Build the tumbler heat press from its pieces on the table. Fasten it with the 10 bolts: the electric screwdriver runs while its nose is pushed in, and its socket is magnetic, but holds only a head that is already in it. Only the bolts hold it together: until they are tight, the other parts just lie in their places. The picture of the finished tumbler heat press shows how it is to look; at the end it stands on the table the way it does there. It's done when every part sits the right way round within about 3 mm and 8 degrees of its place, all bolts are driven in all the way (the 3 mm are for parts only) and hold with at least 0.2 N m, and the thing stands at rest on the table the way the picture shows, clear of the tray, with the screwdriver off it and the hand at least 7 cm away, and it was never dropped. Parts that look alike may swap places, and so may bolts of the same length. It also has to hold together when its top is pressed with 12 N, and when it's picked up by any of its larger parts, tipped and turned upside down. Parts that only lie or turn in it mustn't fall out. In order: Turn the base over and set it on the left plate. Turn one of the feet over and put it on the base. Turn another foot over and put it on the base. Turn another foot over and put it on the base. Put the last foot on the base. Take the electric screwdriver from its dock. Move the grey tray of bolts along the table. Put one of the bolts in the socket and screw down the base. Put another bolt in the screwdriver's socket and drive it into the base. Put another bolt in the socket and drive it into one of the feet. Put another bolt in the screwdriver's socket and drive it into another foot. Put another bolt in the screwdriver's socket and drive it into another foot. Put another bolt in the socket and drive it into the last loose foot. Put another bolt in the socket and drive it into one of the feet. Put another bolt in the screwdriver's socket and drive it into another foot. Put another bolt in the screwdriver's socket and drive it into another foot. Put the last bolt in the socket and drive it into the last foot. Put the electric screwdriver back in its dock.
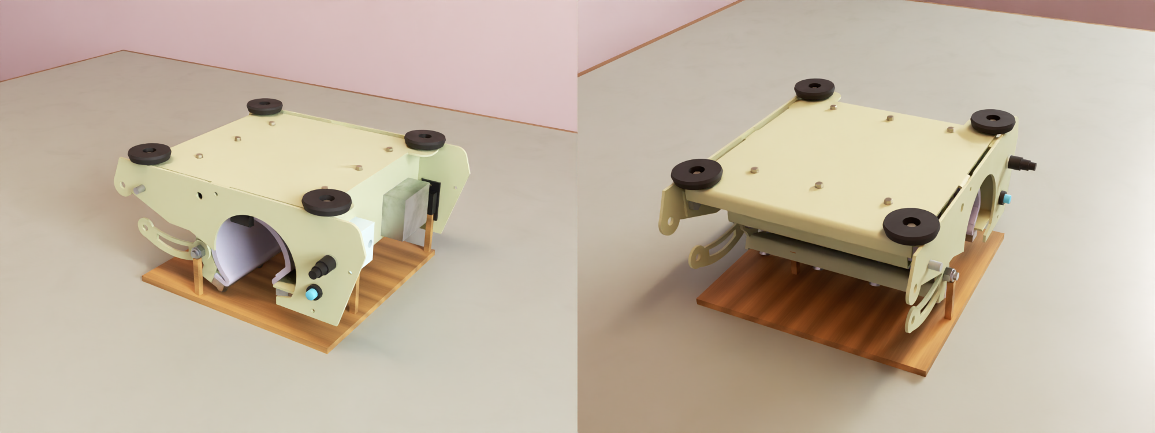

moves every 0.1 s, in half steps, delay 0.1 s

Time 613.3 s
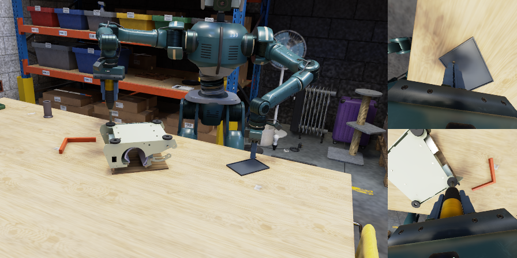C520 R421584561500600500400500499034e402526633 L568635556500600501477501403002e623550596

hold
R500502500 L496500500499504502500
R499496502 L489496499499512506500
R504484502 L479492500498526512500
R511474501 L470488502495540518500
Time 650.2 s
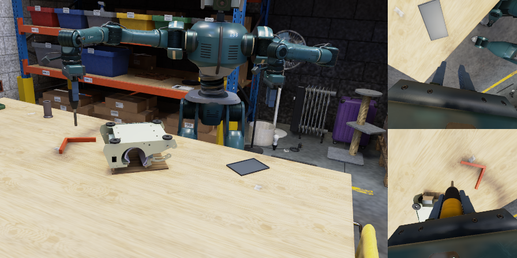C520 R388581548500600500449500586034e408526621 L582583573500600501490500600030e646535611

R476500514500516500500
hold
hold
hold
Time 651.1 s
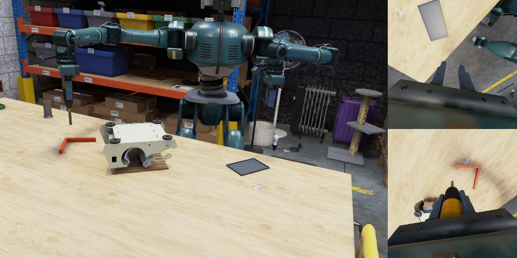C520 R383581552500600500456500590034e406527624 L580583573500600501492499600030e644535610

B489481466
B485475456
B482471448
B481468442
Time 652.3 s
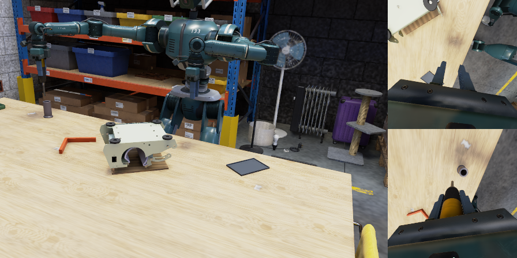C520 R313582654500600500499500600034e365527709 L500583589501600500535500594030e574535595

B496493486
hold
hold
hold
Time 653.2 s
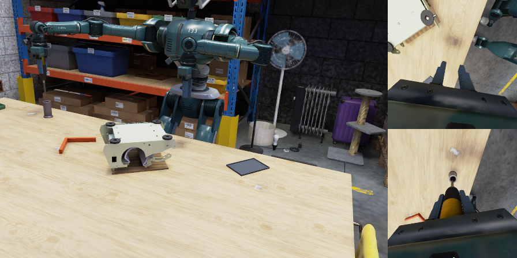C520 R310582660500600500501500600034e364527713 L496583590501600500537500593030e570535594

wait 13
R502504501
R502512501
R502528501
R502540501
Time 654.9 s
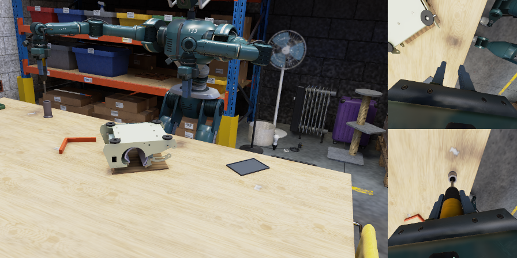C520 R311585661500600500501500600034e364528714 L496583590501600500537500593030e570535594

R504552502
R502558501
R500560500
R500562500
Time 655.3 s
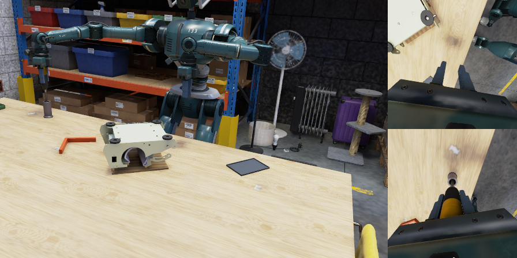C520 R311596661500600501501499600034e363531714 L496583590501600500537500593030e570535594

R500558500
R502550501
R503536499
R503526499
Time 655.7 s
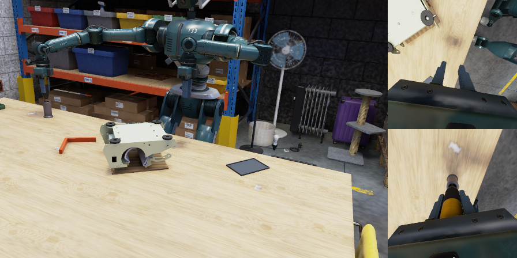C520 R311609661500600501501499600034e364537711 L496583590501600500537500593030e570535594

R500518500
R499516502
R500510500
R500504500
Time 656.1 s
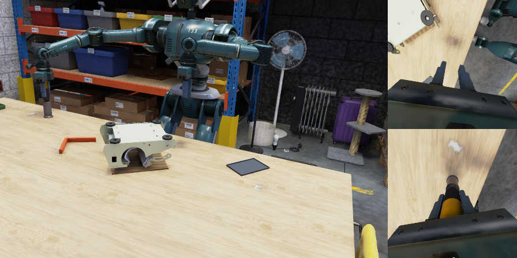C520 R311612661500600501501499600034e364538710 L496583590501600500537500593030e570535594

R501502498
hold
hold
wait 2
R499500497500500500523
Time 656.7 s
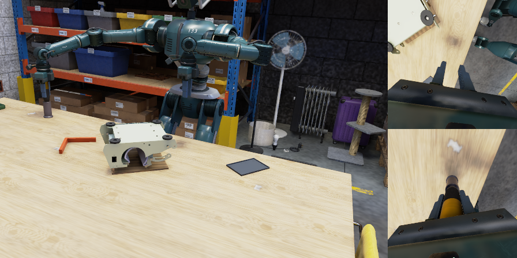C520 R311613661500600501501499600034e364538710 L496583590501600500537500593030e570535594

hold
R500502500
hold
hold
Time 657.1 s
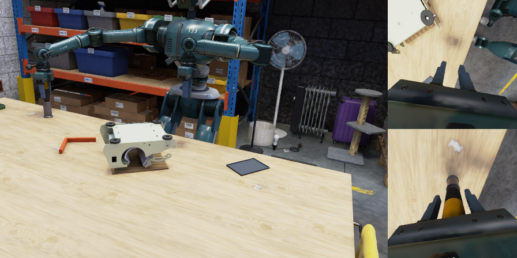C520 R311613661500600501501499600057e364538710 L496583590501600500537500593030e570535594

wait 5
R500500500
R500494500
R500484500
R499468502
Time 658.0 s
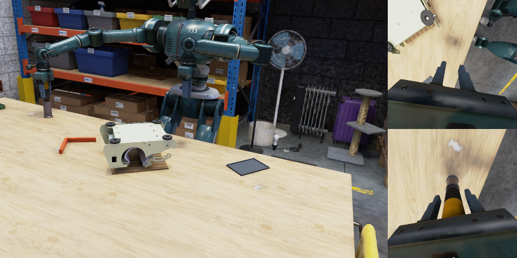C520 R311612661500600501501499600057e364538710 L496583590501600500537500593030e570535594

R499450502
R500434500
R502422496
R501414498
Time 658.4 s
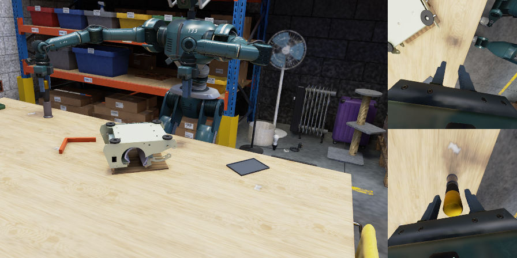C520 R311600661500600501501499600057e363533713 L496583590501600500537500593030e570535594

R502410496
R499426497
R501450498
R500474500
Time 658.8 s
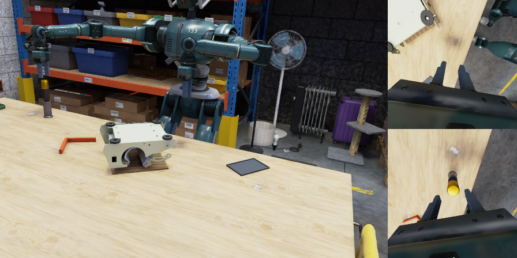C520 R311584660500600501501499600057e364528714 L496583590501600500537500593030e570535594

R500490500
hold
hold
hold
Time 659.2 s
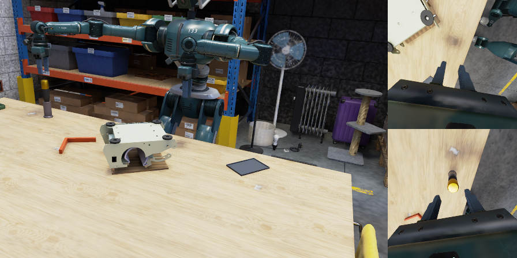C520 R311581660500600501501499600057e364527714 L496583590501600500537500593030e570535594

R500500500
hold
hold
hold
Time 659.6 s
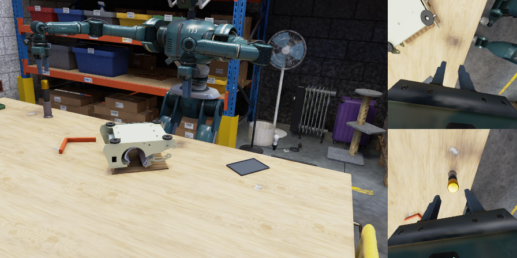C520 R311581660500600501501499600057e364527714 L496583590501600500537500593030e570535594

hold
hold
hold
hold
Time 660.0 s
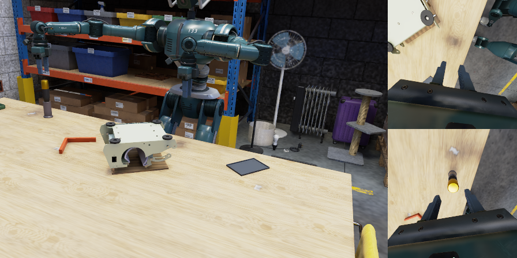C520 R311581660500600501501499600057e364527714 L496583590501600500537500593030e570535594

done
